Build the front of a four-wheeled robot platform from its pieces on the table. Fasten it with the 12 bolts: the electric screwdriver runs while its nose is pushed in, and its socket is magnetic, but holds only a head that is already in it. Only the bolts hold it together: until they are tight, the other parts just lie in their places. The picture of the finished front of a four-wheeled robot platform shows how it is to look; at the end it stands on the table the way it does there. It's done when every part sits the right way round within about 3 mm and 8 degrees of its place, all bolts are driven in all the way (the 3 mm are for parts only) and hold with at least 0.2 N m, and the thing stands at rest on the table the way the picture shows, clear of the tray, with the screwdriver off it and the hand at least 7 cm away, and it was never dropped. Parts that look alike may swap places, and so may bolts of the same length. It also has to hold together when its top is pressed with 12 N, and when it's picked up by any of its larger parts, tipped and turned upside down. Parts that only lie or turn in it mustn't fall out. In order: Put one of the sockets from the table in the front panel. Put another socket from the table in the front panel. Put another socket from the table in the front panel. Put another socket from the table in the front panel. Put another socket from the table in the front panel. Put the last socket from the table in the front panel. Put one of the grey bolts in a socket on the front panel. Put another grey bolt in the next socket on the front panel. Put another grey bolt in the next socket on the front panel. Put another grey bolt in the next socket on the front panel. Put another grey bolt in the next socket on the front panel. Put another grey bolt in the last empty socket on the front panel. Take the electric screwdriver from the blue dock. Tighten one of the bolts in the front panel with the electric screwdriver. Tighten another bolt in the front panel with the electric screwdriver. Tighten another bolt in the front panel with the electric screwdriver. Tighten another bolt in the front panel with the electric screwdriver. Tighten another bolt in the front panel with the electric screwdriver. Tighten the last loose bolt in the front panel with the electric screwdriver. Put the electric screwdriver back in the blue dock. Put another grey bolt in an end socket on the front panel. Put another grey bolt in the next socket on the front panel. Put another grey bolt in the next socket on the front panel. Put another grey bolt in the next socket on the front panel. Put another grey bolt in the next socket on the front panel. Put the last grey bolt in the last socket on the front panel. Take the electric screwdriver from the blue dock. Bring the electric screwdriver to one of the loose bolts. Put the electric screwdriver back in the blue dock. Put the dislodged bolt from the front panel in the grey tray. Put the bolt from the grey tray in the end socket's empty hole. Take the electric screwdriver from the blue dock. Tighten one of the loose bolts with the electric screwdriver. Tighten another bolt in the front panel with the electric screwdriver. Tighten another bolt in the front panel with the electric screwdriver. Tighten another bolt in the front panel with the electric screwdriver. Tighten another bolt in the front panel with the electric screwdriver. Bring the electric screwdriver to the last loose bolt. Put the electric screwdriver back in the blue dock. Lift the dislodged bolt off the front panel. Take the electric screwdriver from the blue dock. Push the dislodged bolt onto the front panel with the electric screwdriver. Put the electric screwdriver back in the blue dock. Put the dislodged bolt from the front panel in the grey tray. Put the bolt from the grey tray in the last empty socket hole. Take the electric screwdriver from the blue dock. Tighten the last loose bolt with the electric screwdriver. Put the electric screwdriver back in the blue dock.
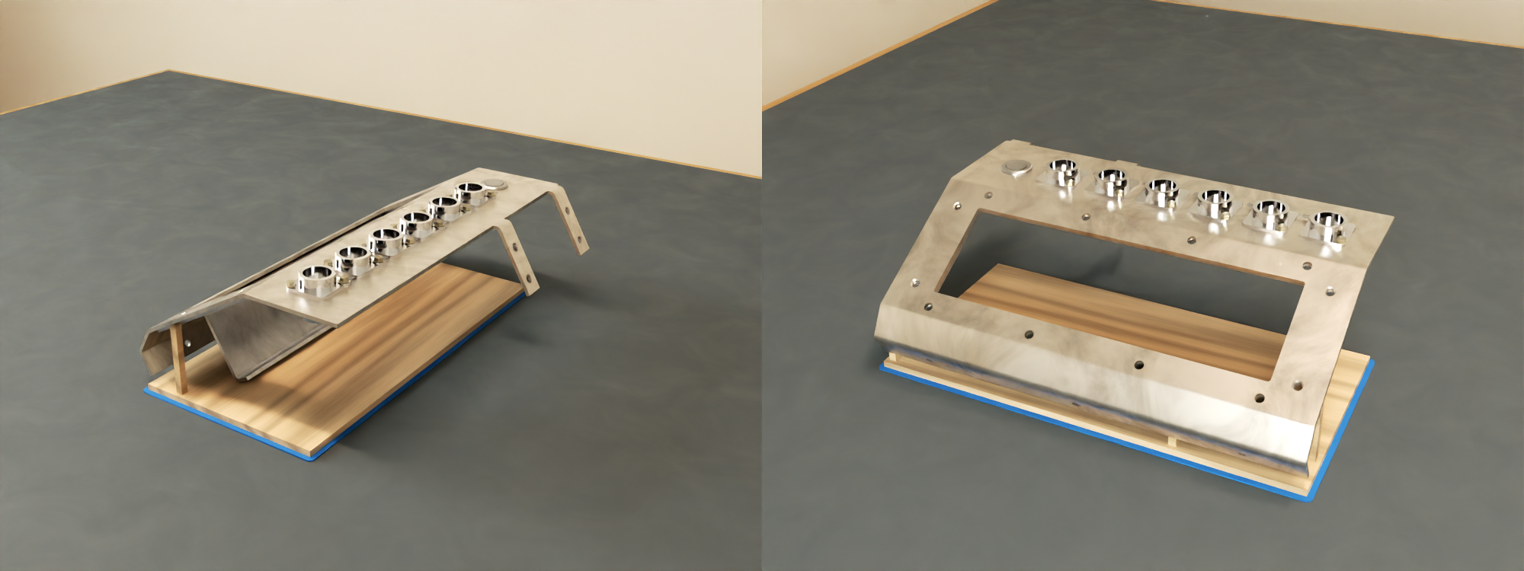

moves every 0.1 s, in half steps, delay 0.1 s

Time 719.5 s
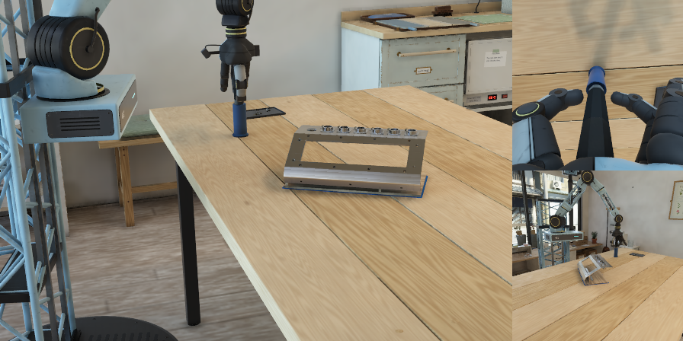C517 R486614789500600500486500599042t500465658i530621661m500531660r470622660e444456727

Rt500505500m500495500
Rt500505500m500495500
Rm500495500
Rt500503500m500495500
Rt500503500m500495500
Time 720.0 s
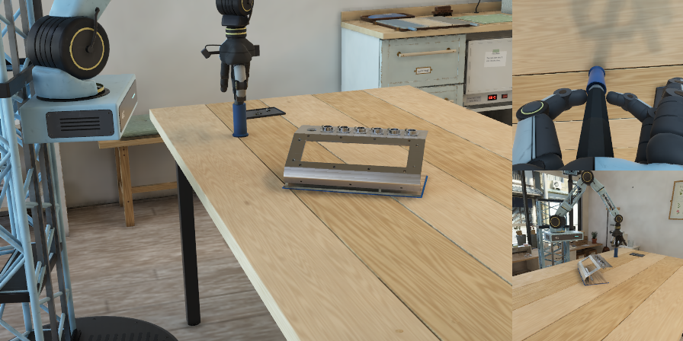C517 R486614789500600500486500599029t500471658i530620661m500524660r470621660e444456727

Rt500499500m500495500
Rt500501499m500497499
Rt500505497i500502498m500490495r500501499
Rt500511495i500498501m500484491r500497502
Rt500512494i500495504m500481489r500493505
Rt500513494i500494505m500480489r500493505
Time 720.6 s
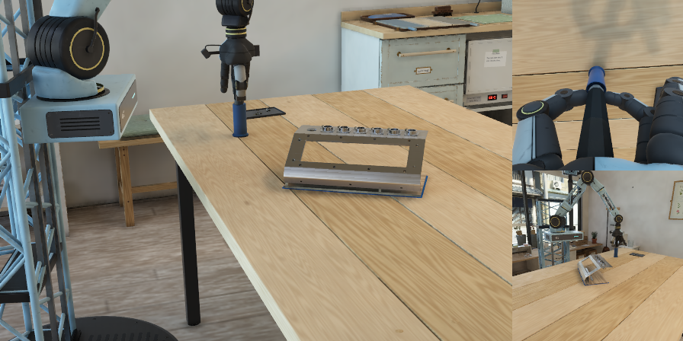C517 R486614789500600500486500599022t500473657i530616664m500519660r470617664e444456728

Ri500496503r500496503
Ri500497502r500499501
Ri500497502
Rr500501499
Ri500497502
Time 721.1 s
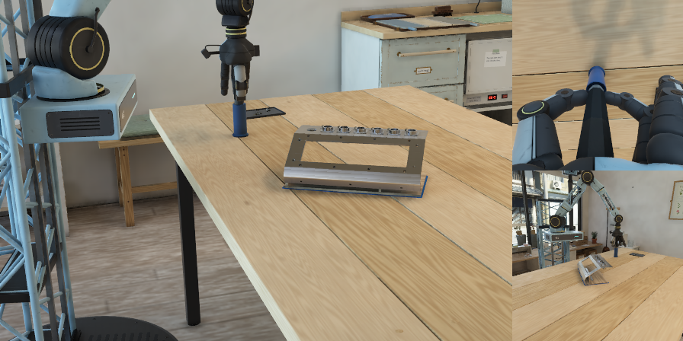C517 R486614789500600500486500599021t500474657i530609669m500519660r470608670e444456728

hold
Rr500497502
Rr500495503
hold
Rr500498501
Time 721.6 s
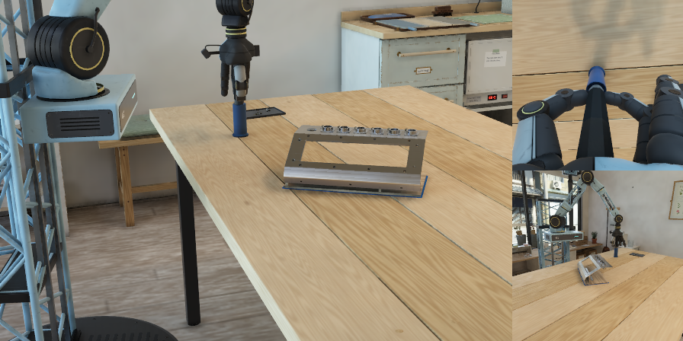C517 R486614789500600500486500599021t500474657i530607671m500519660r470605672e444456728

Rr500498501
hold
R500496497r500498501
R500488497r500498501
R498470499r500498501
R500448500r500498501
R500434500
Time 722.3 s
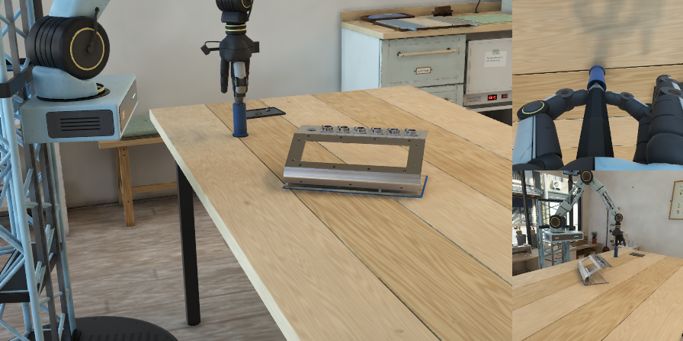C517 R485610789500600500486500599022t500474658i530607671m500519660r470601674e443455726

R501426498r500498501
R501424498
R501424498
R501434498r500499500
R500450500
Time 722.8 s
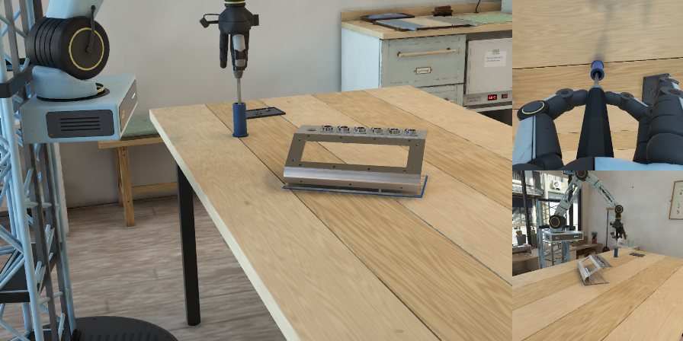C517 R486590789500600500486500599022t500474658i530607671m500519660r470599675e436447717

R500470500r500499500
Rr500497501
Rt500512495
R500498500r500497501
hold
hold
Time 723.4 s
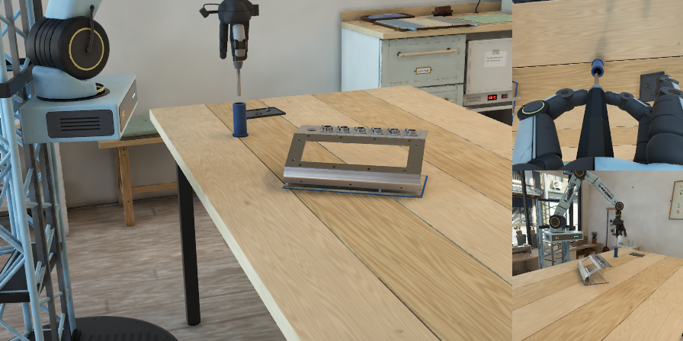C517 R486585789500600500486500599021t500474658i530607671m500519660r470594676e434445714

Rm500479488
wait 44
R505494494
R515482482
R531470466
R549464447
R561464434500498500500
R567466426500496500500
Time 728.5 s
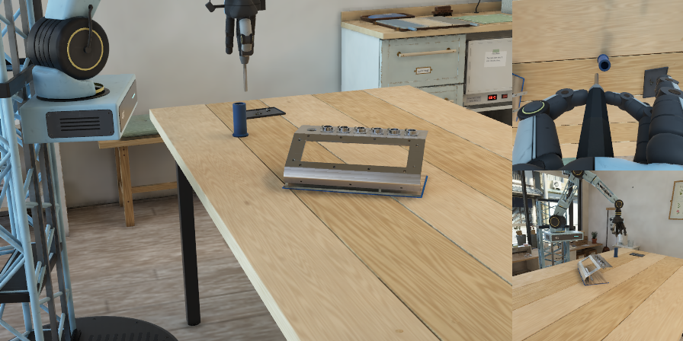C517 R492580782500600500486500599021t500474658i530607671m500519660r470594676e434443709

R567470423500494500500
R569474424500492500500
R570476426500492500500
R569478427498492499500
R569484427497490500500e516502484
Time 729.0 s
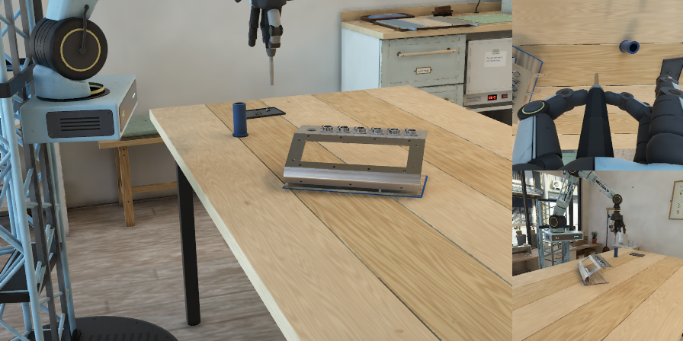C517 R511573762500600501480499598021t500474658i530607671m500519660r470594676e437441699

R567490426500490500500
R567494426500490500500
R568496422498490499500
R569498424498490499500
R570500426498490499500
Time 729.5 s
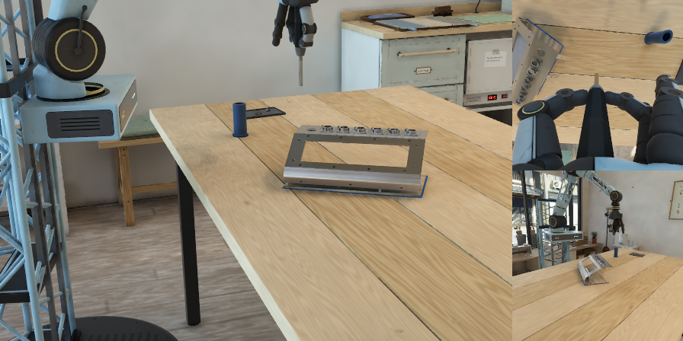C517 R530570742499600500471500596021t500474658i530607671m500519660r470594676e443442693

R570500426500490500500
R570498428501490498500
R569500427500490500500
R567502429498492499500
R570506428500492497500
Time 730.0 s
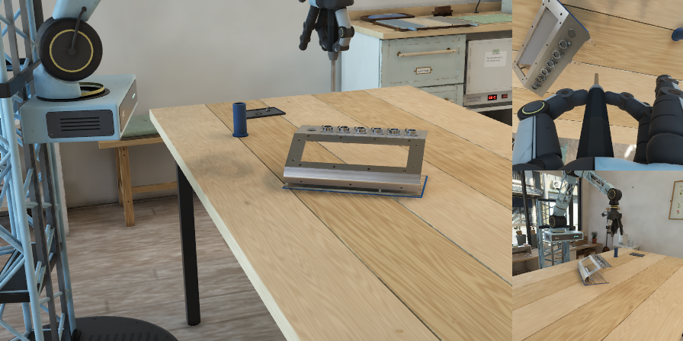C517 R549571723499600501462499592021t500474658i530607671m500519660r470594676e453446687

R572510427500492497500
R571516424500492500500
R570520426500494500500e551532483
R569520427500496497500
R566520430500498497500
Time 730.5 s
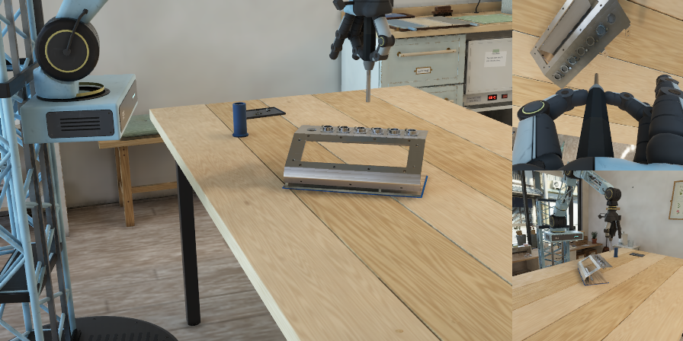C517 R568575703499600501455499589021t500474658i530607671m500519660r470594676e467454681

R566524430
R565528432
R556528442
R536524460
R517516480
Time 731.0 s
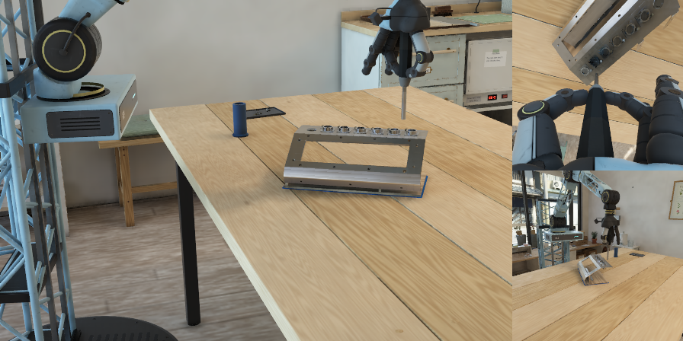C517 R586582685499600501454499589021t500474658i530607671m500519660r470594676e481464675

R505506494
hold
hold
hold
hold
hold
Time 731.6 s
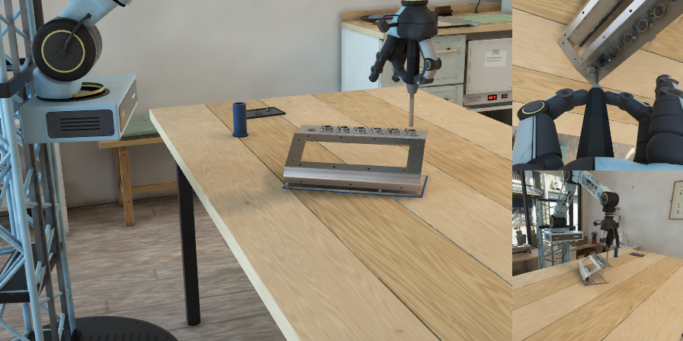C517 R588584682500600501454499589021t500474658i530607671m500519660r470594676e483466674

R500498500500498500500
hold
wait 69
R500496500
R501494498500502500500
R501494496
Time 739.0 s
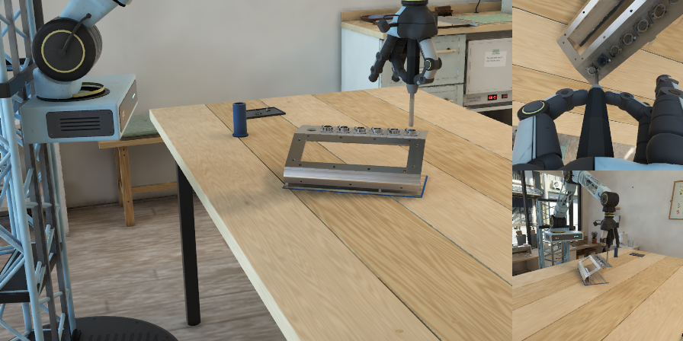C517 R588584682500600501453499589021t500474658i530607671m500519660r470594676e483466674

R502498494
hold
hold
R498498499
hold
hold
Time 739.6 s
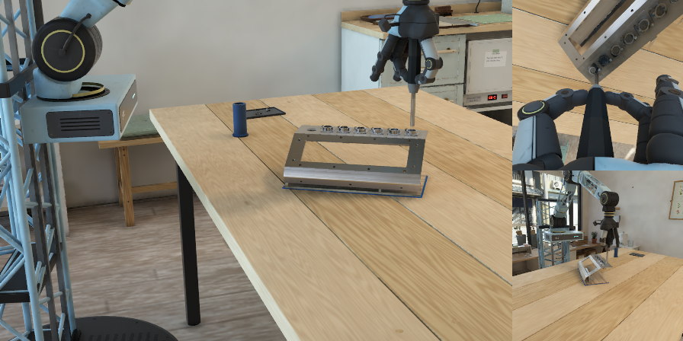C517 R589584682500600501454499589021t500474658i530607671m500519660r470594676e483467673

R500498500
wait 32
Rm500479487
hold
hold
hold
hold
hold
hold
hold
hold
hold
hold
hold
hold
hold
hold
hold
hold
hold
hold
hold
hold
hold
hold
R497498500
R494498501
R490498502
R489500504
R487500503
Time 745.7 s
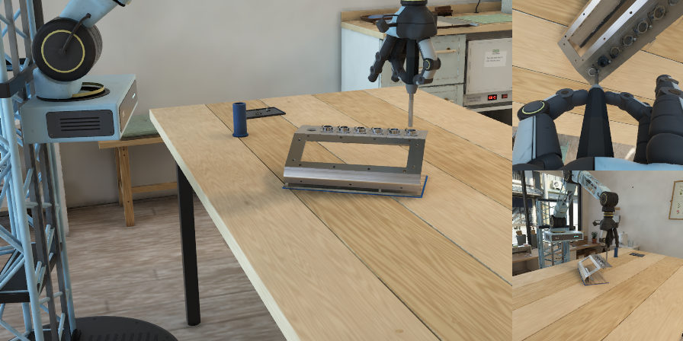C517 R587584682500600501454499589021t500474658i530607671m500519660r470594676e483466673

R489500501499500502500
R492500501
R496502502
R499502502
R500502500
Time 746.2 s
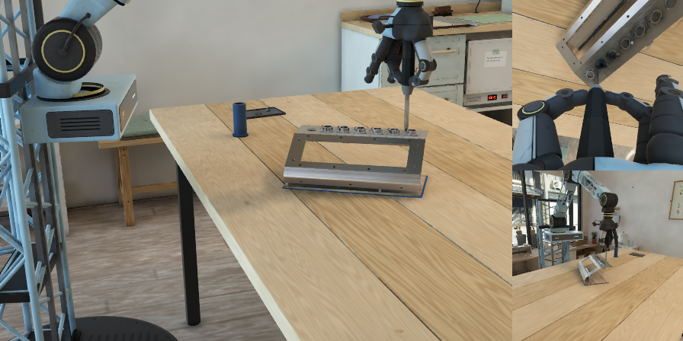C517 R585585682499600500454499589021t500474658i530607671m500519660r470594676e482465674

R500502500
hold
R499500502
R500502500
hold
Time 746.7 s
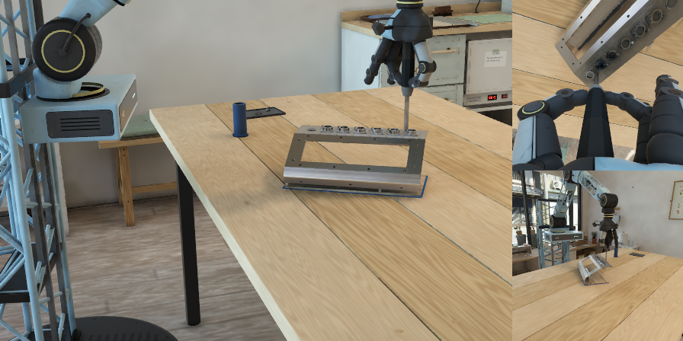C517 R585586682499600500454499589021t500474658i530607671m500519660r470594676e482465674

hold
hold
hold
hold
hold
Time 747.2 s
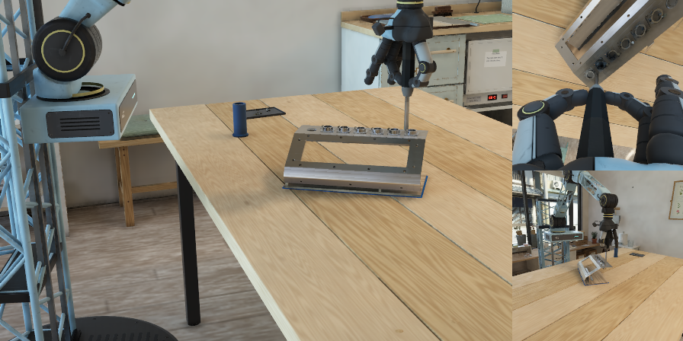C517 R585586682499600500454499589021t500474658i530607671m500519660r470594676e482465674

hold
hold
hold
hold
hold
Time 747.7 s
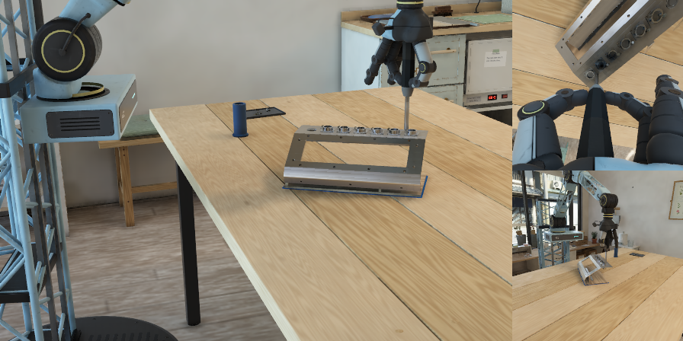C517 R585586682499600500454499589021t500474658i530607671m500519660r470594676e482465674

hold
hold
hold
hold
hold
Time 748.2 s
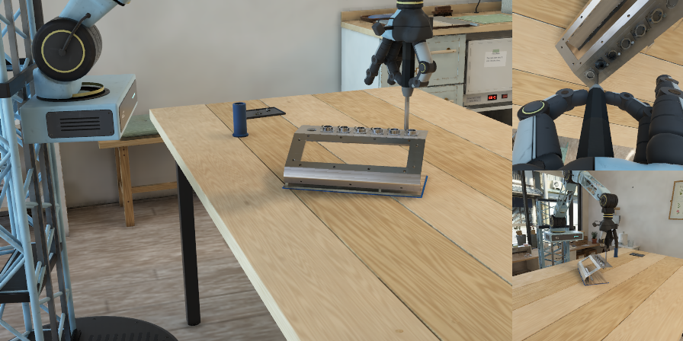C517 R585586682499600500454500589021t500474658i530607671m500519660r470594676e482465674

hold
hold
hold
hold
hold
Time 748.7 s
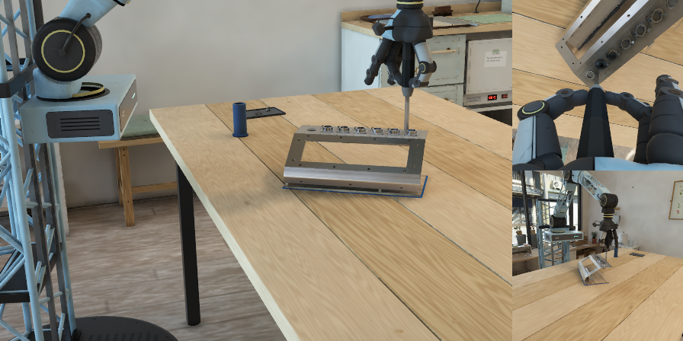C517 R585586682499600500454500589021t500474658i530607671m500519660r470594676e482465674

hold
hold
hold
hold
hold
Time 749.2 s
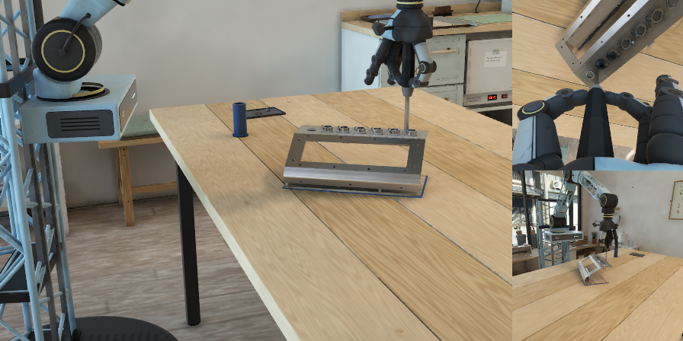C517 R585586682499600500454500589021t500474658i530607671m500519660r470594676e482465674

hold
hold
hold
hold
hold
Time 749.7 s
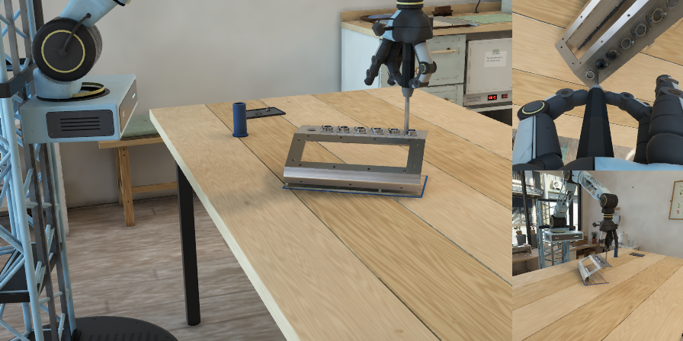C517 R585586682499600500454499589021t500474658i530607671m500519660r470594676e482465674

hold
hold
hold
hold
hold
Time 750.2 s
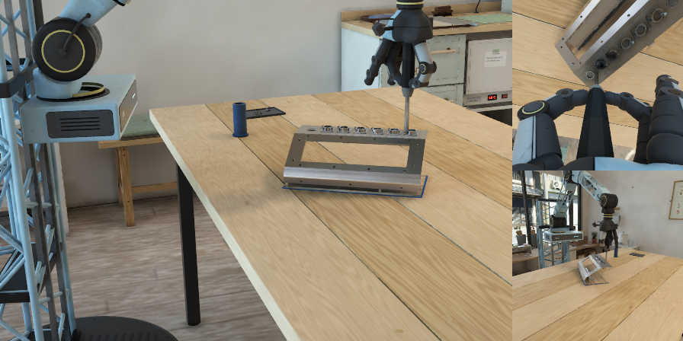C517 R585586682499600500454499589021t500474658i530607671m500519660r470594676e482465674

hold
hold
R497500497500500497500
R493500496504500493500
R486500491506500490500
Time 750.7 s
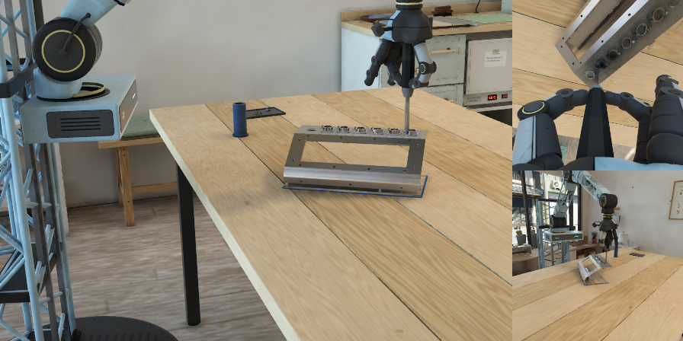C517 R585586682501600501454500589021t500474658i530607671m500519660r470594676e481465674

R485502490509500486500
R483502489510500485500
R483504489510500485500
R483504489509500486500
R484504492509500486500m500479488
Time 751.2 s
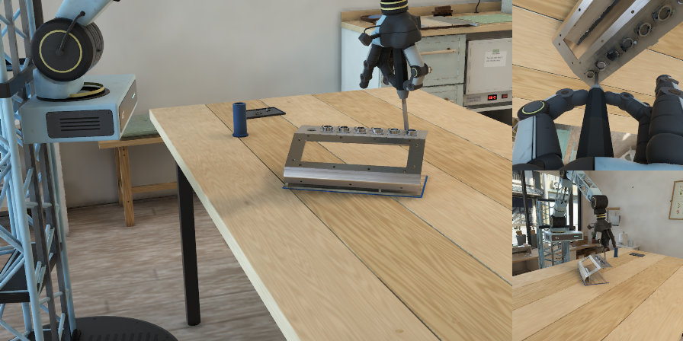C517 R581587680514599509454498589021t500474658i530607671m500519660r470594676e474458668

R486504491507500488500
R488504490506500490500
R490504494505500491500
R490504494505500491500
R491504492505500491500
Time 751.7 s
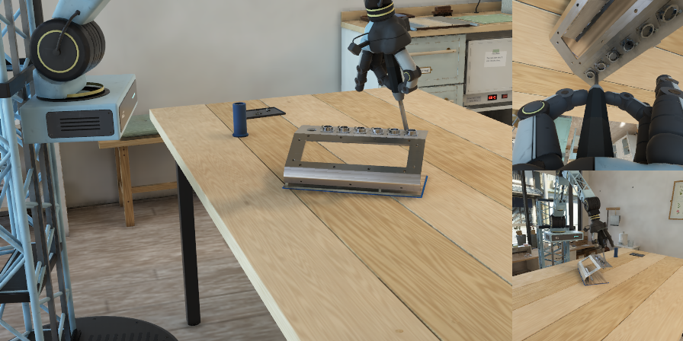C517 R579588678525596515454498589021t500474658i530607671m500519660r470594676e468454662

R491504492506500492500
R492504494506500492500
R491504495505500491500
R491506495505498491500
R490506494505500491500
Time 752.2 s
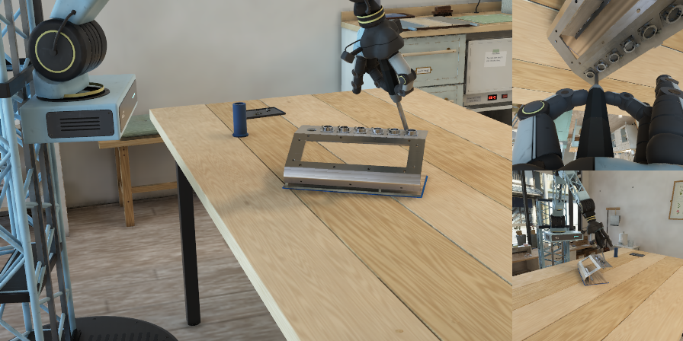C517 R577588677533592520453497588021t500474658i530607671m500519660r470594676e464452657

R490506494506500492500
R490508497506500492500
R491508495505500491500
R493506496505500491500
R494504498505500494500
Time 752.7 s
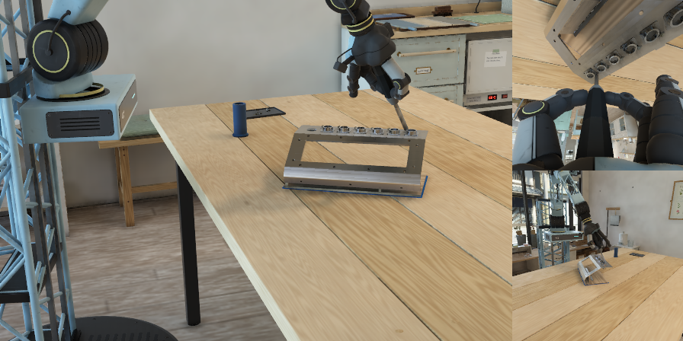C517 R574590676541588525453497588021t500474658i530607671m500519660r470594676e461451648

hold
R502500501500498503500e506500515
R507498504496498507500
R509494508493500512500
R512492507491500514500
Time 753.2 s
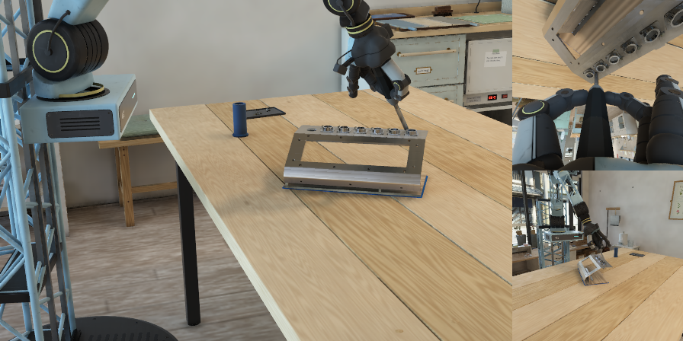C517 R575590676540588526453496588021t500474658i530607671m500519660r470594676e461451647

R515492510490500515500
R518492510489500517500
R519492511487502518500
R519494511486502520500
R519494511486500520500
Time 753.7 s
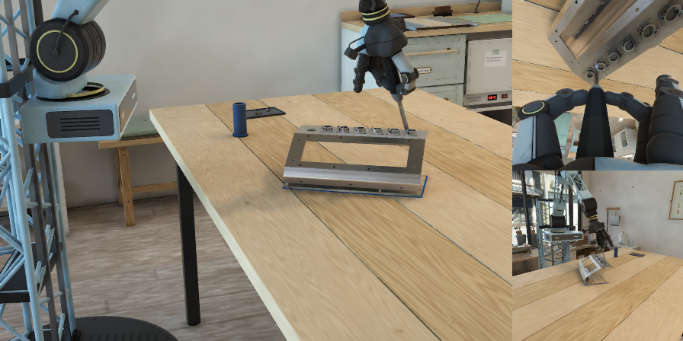C517 R578588678527595517453497588021t500474658i530607671m500519660r470594676e466452661

R521496510486500520500
R521498510487502518500
R519498511487502518500
R518498510489500517500
R516498508490500515500
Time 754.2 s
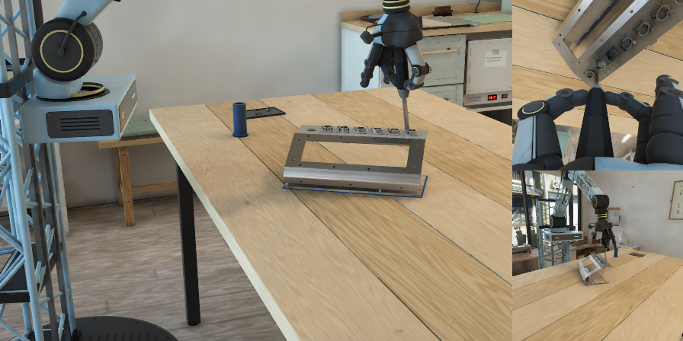C517 R583586681510599507454498589021t500474658i530607671m500519660r470594676e475459670

R515498507491500514500
R513498506491500511500
R509500505494500508500
hold
hold
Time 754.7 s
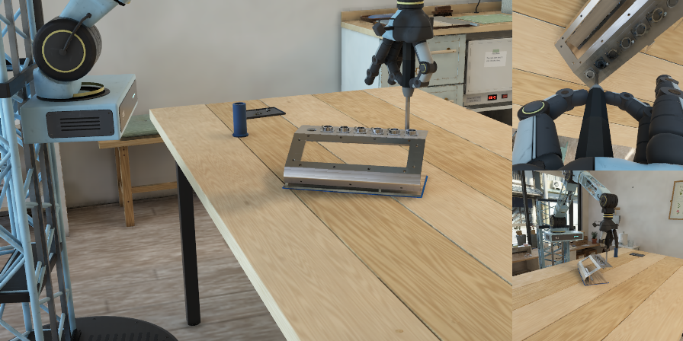C517 R586586683499600500454499589021t500474658i530606671m500519660r470594676e482465675

R498502499
hold
hold
hold
hold
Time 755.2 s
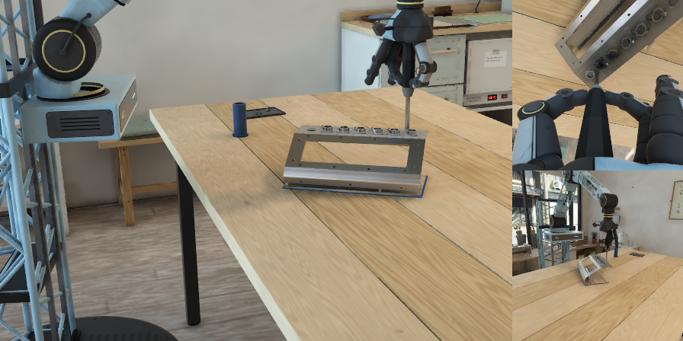C517 R586586683499600500454499589021t500474658i530607671m500519660r470594676e482465675

hold
hold
hold
hold
hold
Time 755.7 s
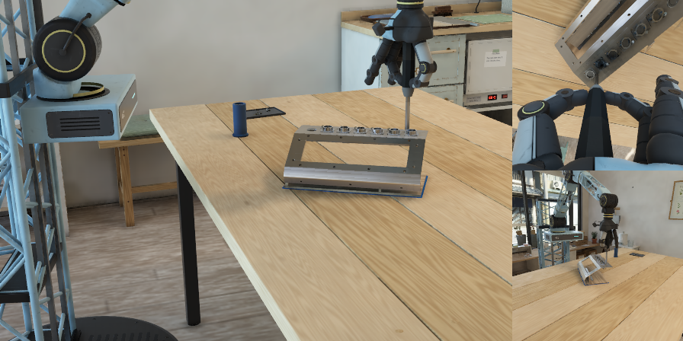C517 R586586683499600500454499589021t500474658i530606671m500519660r470594676e482465675

hold
hold
hold
hold
hold
hold
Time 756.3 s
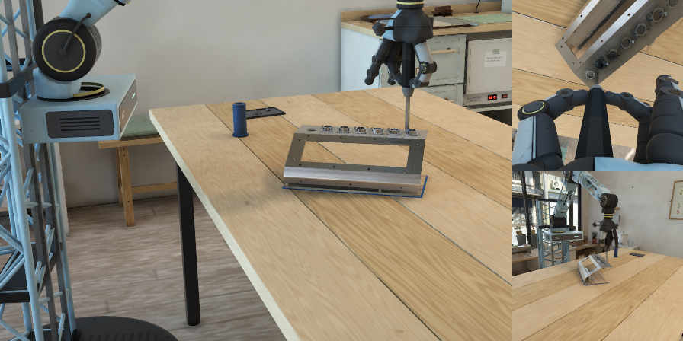C517 R586586682499600500454499589021t500474658i530606671m500519660r470594676e482465675

hold
hold
hold
hold
hold
hold
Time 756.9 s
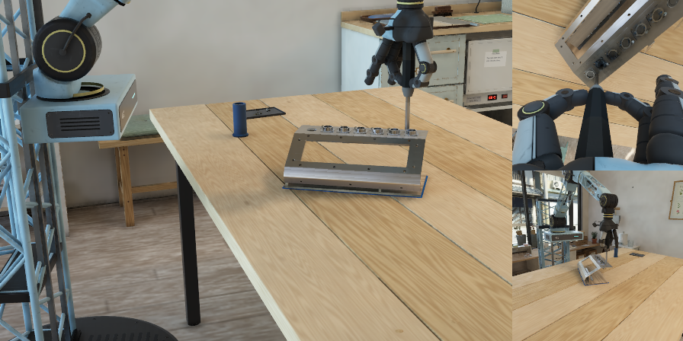C517 R586586682499600500454499589021t500474658i530606671m500519660r470594676e482465675

hold
hold
hold
hold
hold
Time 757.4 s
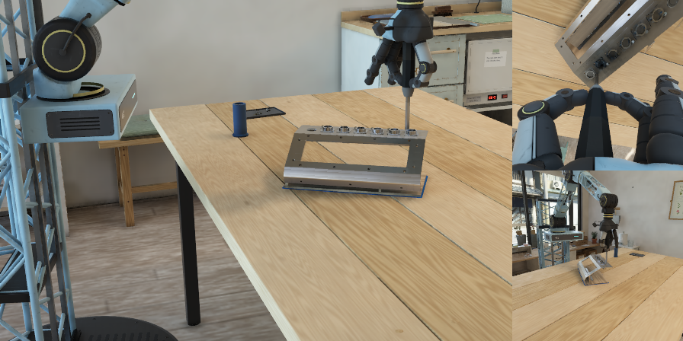C517 R586586682499600500454499589021t500474658i530606671m500519660r470594676e482465675

hold
hold
hold
hold
hold
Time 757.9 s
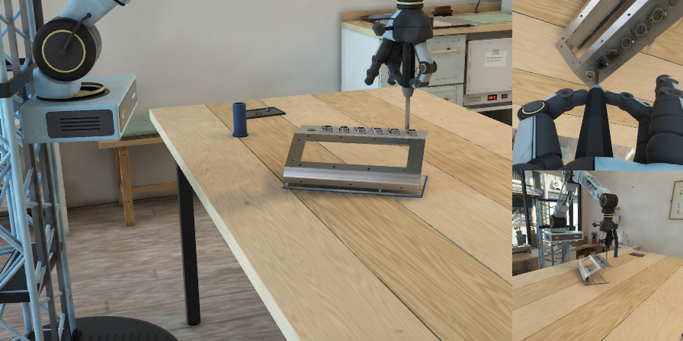C517 R586586682499600500454499589021t500474658i530606671m500519660r470594676e482465675

hold
R500502500497500500500
R502502501496500502500
R509502505494500508500
R512502507491500514500
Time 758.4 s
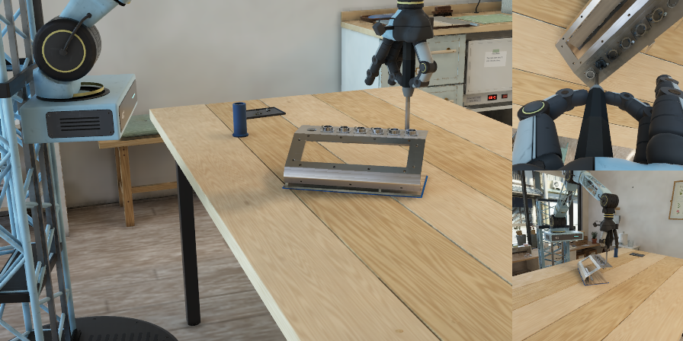C517 R586586683498600499454500589021t500474658i530607671m500519660r470594676e482466676

R511502515485500511500
R505502519481500505500
R494502516484500494500
R485502508490500487500
R482500500496498483500
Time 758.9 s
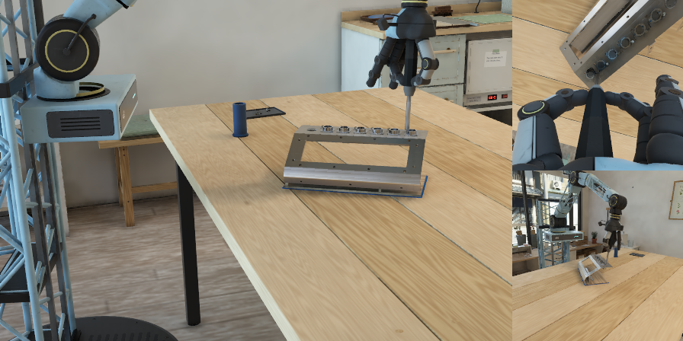C517 R587587686495599487454509588021t500474658i530606671m500519660r470594676e486470684

R481500497501498483500
R484500494506498484500
R486500488512498486500
R489502485515500489500
R494502482516500493500
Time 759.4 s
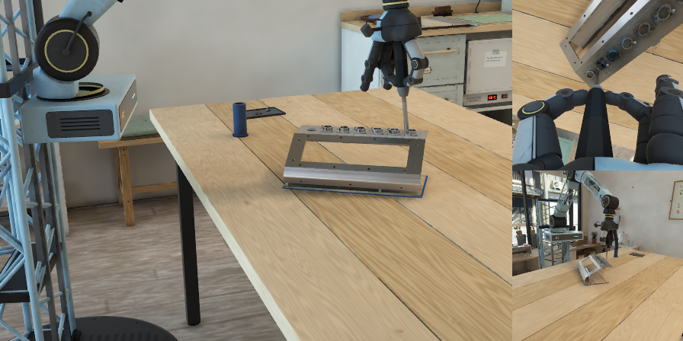C517 R583587685509599491455512588021t500474658i530607671m500519660r470594676e477461682

R498500483518498497500
R503502481519498503500
R507502482518498507500
R512502486515498510500
R515502489513500513500
